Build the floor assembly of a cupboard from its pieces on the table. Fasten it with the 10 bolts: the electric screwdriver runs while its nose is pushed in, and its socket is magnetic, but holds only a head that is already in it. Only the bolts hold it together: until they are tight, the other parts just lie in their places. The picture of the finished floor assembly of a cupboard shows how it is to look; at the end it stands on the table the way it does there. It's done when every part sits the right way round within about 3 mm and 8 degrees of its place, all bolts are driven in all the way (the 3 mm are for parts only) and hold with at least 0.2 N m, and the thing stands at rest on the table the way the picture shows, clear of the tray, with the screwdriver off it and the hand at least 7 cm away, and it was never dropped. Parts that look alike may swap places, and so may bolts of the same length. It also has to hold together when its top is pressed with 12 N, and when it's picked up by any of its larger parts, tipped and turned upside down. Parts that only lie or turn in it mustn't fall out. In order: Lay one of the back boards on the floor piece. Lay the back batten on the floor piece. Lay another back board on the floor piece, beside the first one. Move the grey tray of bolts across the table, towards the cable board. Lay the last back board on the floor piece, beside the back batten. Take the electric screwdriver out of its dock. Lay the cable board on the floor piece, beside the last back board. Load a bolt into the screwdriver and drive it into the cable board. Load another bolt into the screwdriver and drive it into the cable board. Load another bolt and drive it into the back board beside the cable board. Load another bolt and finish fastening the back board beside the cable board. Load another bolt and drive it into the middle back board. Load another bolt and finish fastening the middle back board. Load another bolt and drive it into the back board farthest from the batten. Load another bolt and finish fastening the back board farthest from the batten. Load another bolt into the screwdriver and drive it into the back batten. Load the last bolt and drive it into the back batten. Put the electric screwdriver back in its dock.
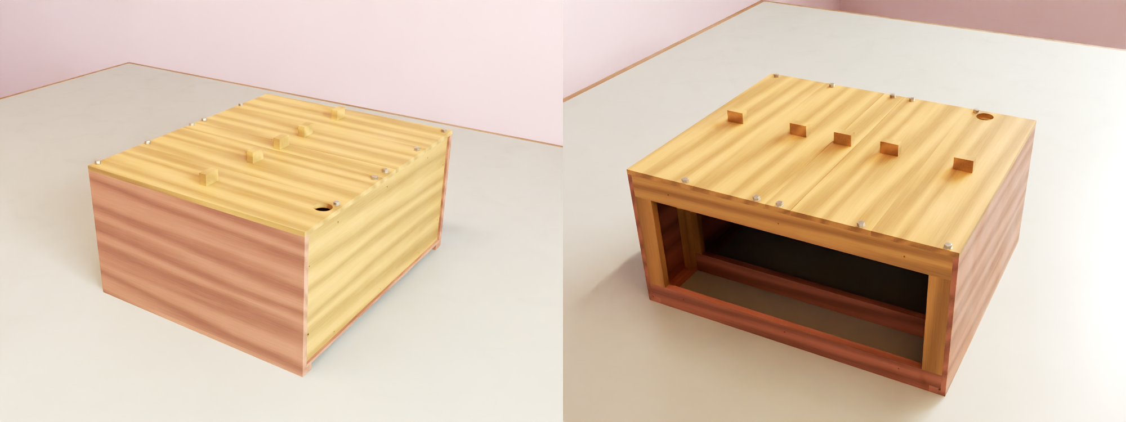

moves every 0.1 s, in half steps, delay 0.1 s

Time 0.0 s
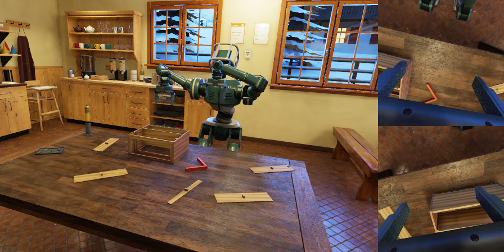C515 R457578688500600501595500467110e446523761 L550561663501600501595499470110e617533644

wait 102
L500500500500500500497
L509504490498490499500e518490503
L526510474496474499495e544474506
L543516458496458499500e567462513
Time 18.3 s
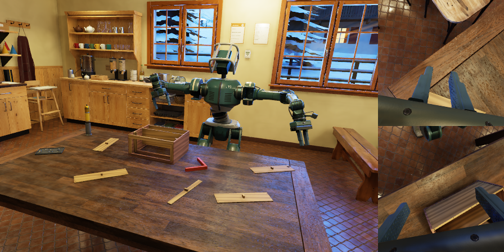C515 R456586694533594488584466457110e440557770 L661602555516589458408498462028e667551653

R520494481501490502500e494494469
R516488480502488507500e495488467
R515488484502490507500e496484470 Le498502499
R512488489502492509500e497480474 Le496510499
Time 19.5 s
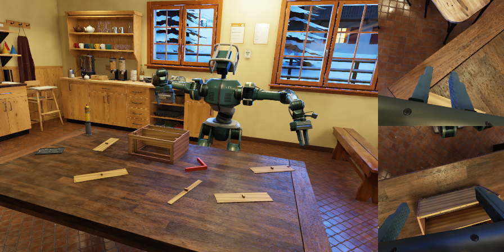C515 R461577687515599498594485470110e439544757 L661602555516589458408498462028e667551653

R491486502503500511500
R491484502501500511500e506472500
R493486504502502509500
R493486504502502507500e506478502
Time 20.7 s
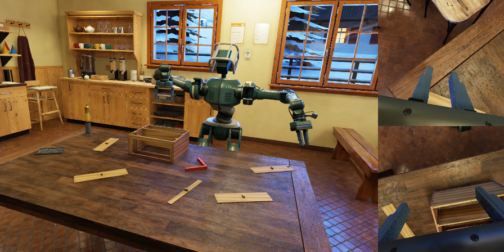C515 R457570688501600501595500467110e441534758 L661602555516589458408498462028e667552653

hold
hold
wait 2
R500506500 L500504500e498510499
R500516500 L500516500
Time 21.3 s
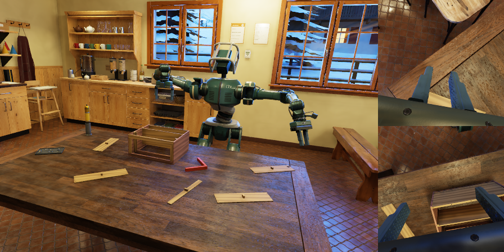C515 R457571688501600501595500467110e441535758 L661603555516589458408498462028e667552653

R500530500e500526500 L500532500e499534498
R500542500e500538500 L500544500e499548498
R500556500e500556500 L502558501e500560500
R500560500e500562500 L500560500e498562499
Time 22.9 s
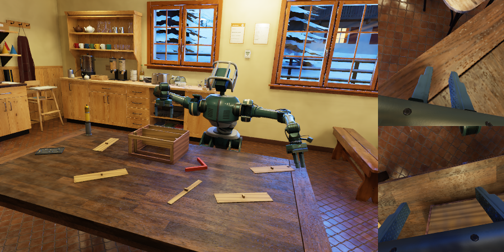C515 R457603688501600501595500467110e441568757 L661635555516589458408498462028e667585653

hold
hold
B502499499
B510496493
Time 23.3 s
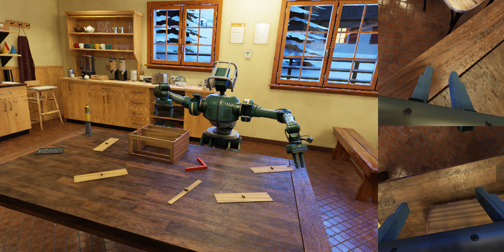C515 R457603688501600501595500467110e441568757 L661635555516589458408498462028e667585652

B522492483
B536486474
B546481466
B553478461
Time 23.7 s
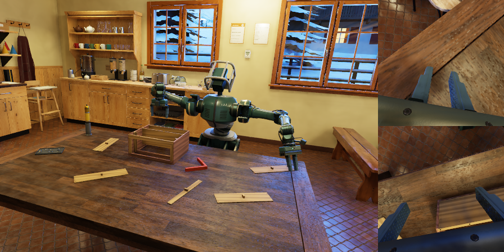C515 R444603685501600501592500461110e433568756 L638635538512589457405498468028e651585635

B557477458
B557477458
B554478460
B548480464
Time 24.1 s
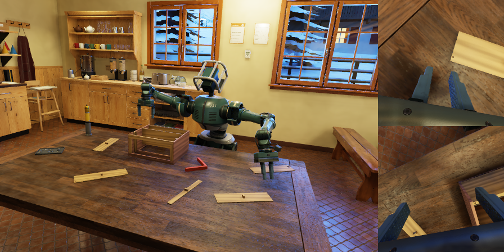C515 R420603682501600501586500450110e418568754 L594635512507589456402498480028e619585607

B539484471
L502500501500500500500 B527489480
B513495489
hold
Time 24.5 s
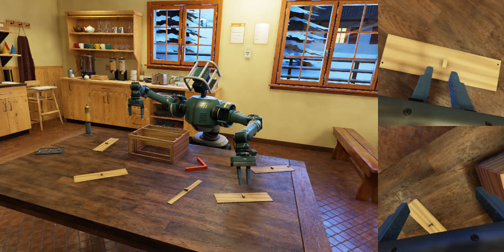C515 R407603682501600501583499444110e410568753 L570636501505589455401499486028e601585594

hold
hold
hold
hold
hold
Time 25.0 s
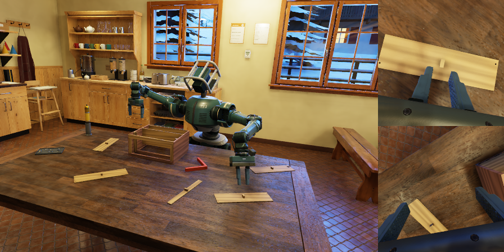C515 R407603683501600501583500444110e410568754 L570635501504589455401498487028e601585594

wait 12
L501506498
L500520492
L501534484
L500544477
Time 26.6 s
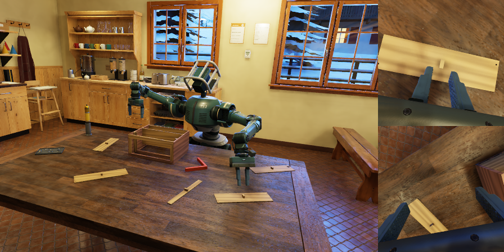C515 R407603683501600501583500444110e410568754 L570638500504589455401498487028e599587593

L501544475
L502536480
L501522488
hold
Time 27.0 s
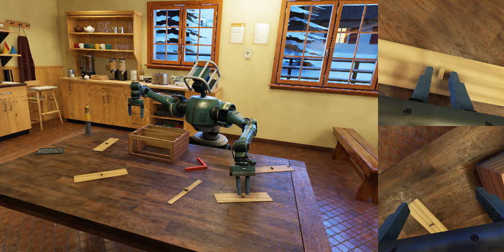C515 R407603683501600501583500444110e410568754 L571646496504589455401498487028e593591592

L501502498
L500500500500500500472
hold
hold
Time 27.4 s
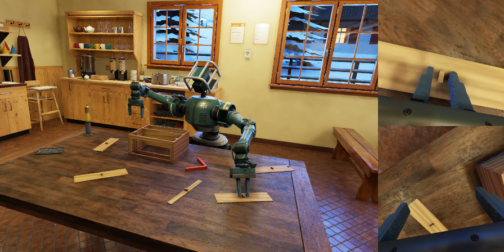C515 R407603683501600501583500444110e410568754 L571647495504589455401498487018e592591591

hold
hold
hold
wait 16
L500490500
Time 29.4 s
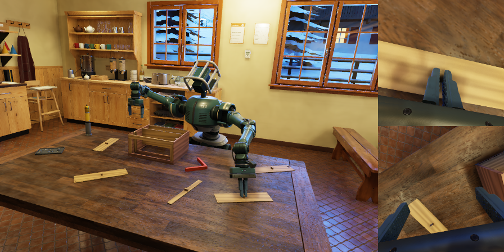C515 R407603683501600501583500444110e410568754 L571647495504589455401498487007e592591591

L500472500
L494450507500504500500
L482430520500510500500
L464426538500518500500
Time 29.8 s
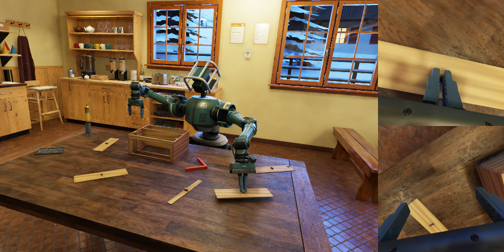C515 R407603683501600501583500444110e410568754 L569637497503589455401498490007e595587592

L442436556500526500500
L431450566500532500500
L428456571502534501500
L426456570502534501500
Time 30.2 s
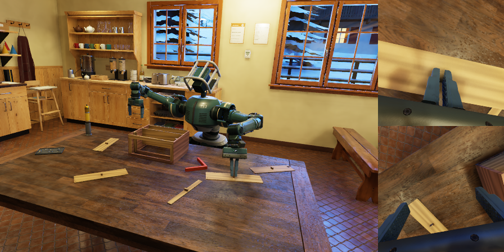C515 R407603683501600501583500444110e410568754 L556626510493589455401498512007e604582596

L424454570502534501500
L423454572502534501500e505478505
L423452572500534500500
L425452572500534500500
